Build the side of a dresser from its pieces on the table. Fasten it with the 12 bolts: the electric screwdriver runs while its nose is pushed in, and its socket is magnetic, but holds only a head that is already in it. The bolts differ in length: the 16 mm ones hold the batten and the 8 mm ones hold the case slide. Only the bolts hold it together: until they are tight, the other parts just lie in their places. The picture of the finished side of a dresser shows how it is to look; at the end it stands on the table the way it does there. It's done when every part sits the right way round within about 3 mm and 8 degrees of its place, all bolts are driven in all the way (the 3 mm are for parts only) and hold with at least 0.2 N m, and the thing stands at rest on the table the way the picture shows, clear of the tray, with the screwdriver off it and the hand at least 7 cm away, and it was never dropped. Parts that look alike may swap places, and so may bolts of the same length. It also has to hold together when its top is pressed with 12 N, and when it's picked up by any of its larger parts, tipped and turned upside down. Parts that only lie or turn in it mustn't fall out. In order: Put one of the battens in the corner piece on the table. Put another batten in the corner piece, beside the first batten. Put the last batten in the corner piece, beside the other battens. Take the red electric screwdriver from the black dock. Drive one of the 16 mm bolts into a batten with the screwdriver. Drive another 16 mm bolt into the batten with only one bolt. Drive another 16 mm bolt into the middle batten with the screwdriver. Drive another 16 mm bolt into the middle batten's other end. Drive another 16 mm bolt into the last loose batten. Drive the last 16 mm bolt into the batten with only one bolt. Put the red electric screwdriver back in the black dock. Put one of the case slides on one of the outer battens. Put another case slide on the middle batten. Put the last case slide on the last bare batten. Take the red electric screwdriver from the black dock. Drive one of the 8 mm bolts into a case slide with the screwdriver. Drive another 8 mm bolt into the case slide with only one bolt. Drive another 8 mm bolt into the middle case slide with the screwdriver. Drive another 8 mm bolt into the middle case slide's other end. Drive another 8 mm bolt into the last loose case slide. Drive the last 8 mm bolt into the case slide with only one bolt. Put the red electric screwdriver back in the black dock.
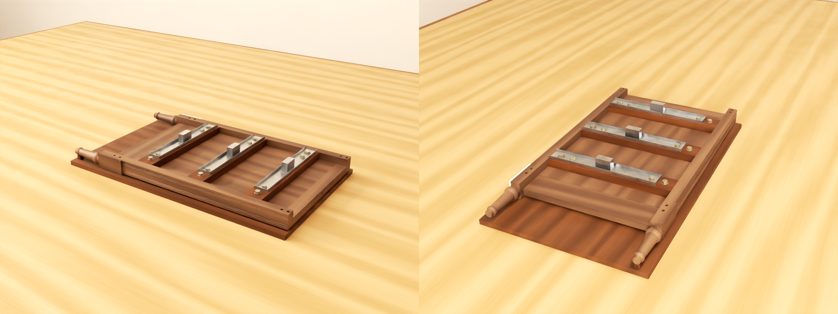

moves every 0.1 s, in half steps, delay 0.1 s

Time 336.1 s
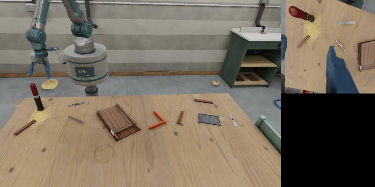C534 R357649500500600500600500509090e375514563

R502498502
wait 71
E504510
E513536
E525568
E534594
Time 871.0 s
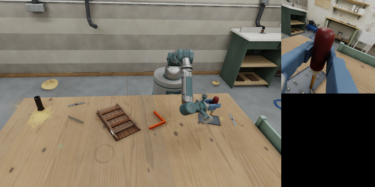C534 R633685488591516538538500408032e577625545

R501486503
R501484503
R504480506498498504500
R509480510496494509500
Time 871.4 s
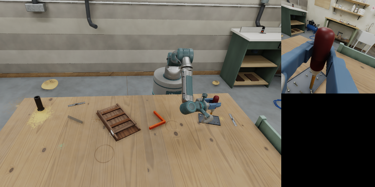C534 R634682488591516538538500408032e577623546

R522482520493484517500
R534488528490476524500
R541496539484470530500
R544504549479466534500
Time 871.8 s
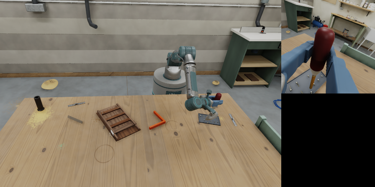C534 R638680492585527546547501412032e581620548

R538512556475462537500
R530516558474462538500
R519524562472462534500
R511530565469462531500
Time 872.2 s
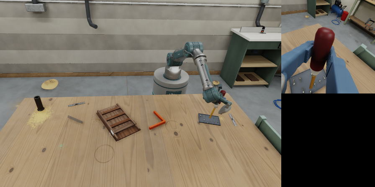C534 R646684504557558558571502429032e596611555

R502538564466462529500
R495542563464462529500
R486550561464462525500
R478554557462462523500
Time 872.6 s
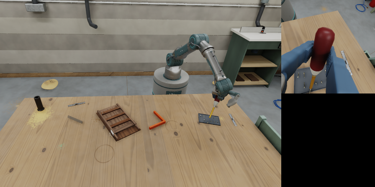C534 R647693518527581553587503451032e604599567

R472556550461464520500
R468554544461466516500
R469548534468470513500
R471542524475478509500
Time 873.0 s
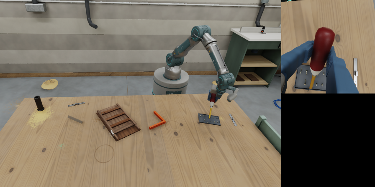C534 R641706528504594532596504474032e607590579

R481534514483486506500
R489526510488492504500
R495514507494496503500
hold
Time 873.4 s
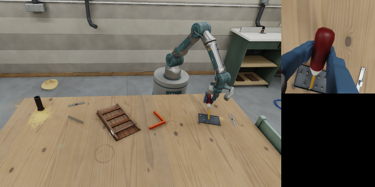C534 R638714530498598522598506483032e607589581

hold
hold
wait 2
R498496502498500500500
hold
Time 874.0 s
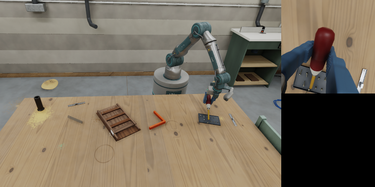C534 R638714530498598521598506483032e607589582

hold
R498494500
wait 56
R498488504
R498478504
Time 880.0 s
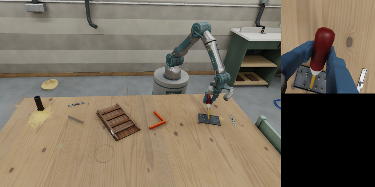C534 R638714530498598521598506483032e607589582

R500466504502502500500
R504454500508506499500
R509438495518512496500
R514424488527520492500
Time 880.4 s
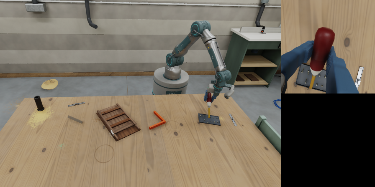C534 R639708531499597523598506481032e606587584

R517416479536528488500
R517416474543532482500
R512422468544534479500
R506428464543534476500
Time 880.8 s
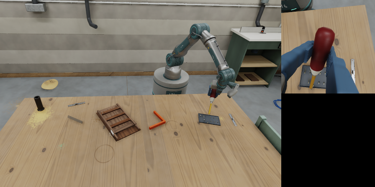C534 R643690526516586548592504462032e602593573

R497438462541534474500
R489448461541534470500
R480460458539536468500
R474470457536536468500
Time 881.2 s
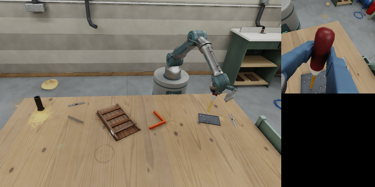C534 R642678517544564563581502441032e594602562

R464480460534534466500
R460490464532534464500
R455500466528532463500
R454510473523530467500
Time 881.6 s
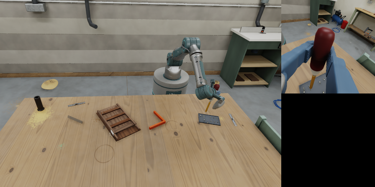C534 R635675508572533560564500423032e582611553

R467520484516520477500
R482524495509512487500
R494516501
R499504502
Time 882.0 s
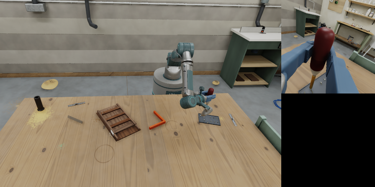C534 R628680505584515553553500415032e577617550

hold
hold
hold
hold
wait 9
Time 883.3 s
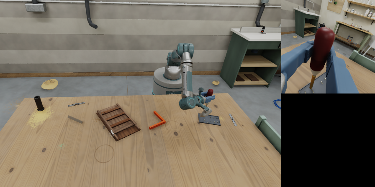C534 R628680505584516553553500415032e577617550

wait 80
R504504500
R507512500
R507514500
R502512501
R499508502
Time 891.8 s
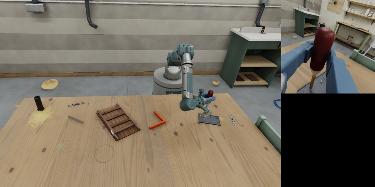C534 R630683505583516553553500415032e578619549

R499504502
hold
hold
R497500498
R492500490
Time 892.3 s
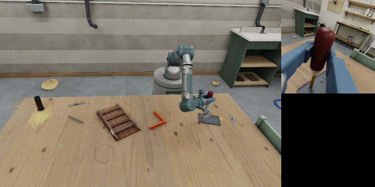C534 R629684504584516553553500415032e577619548

R485500483
R482500479
R484500476499502502500
R486500473499506502500
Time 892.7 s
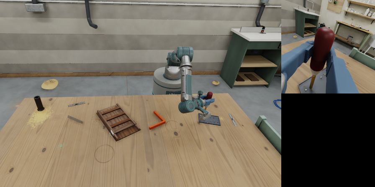C534 R626684500583516553553501415032e576623546

R487500468497508501500
R487500467498510499500
R489500471498508499500
R490500476500506500500
